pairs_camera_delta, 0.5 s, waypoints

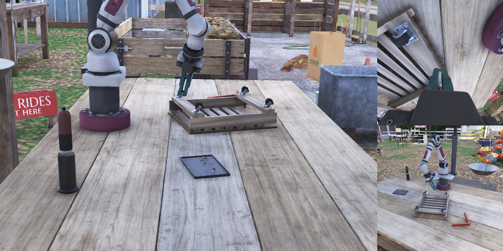R -19 -116 1666, -21 77 60, -94 -33 9, 6. Camera 475, 2 -96 -28

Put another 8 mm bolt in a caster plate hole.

position x=+39 y=+14 z=-44 rotation rx=-26.6 ry=-13.2 rz=-16.0 grip=-3
